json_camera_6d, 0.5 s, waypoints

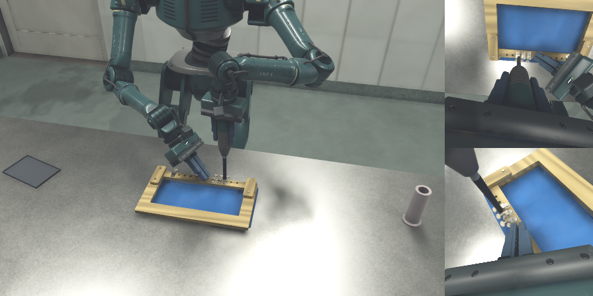R -53 79 1210, 59 80 11, -55 50 -67, 3. L 5 -29 1122, 1 79 61, -93 -21 29, 36. Base. Camera 832, 0 -80 -61
{"right": {"position": [-0.053, 0.079, 1.210], "rotation": [0.588, -0.340, -0.734, -0.548, 0.500, -0.671], "gripper": 0.003}, "left": {"position": [0.005, -0.029, 1.122], "rotation": [-0.361, 0.574, -0.735, -0.932, -0.213, 0.292], "gripper": 0.036}, "base": [0.000, 0.000, 0.000]}

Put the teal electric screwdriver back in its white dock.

{"right": {"position": [-0.053, 0.082, 1.212], "rotation": [0.590, -0.335, -0.735, -0.548, 0.502, -0.669], "gripper": 0.006}, "left": {"position": [0.006, -0.039, 1.114], "rotation": [-0.361, 0.576, -0.734, -0.933, -0.216, 0.289], "gripper": 0.001}, "base": [0.000, 0.000, 0.000]}
